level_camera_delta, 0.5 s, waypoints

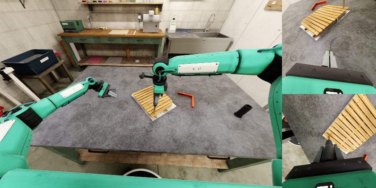R 93 410 390, 1 100 0, 12 0 99, 34. L -211 547 550, 80 61 -2, -30 36 -88, 2. Base. Camera 599, 0 69 72, 100 0 0

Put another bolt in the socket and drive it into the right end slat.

R499504500500500500490 L572493468454482455499
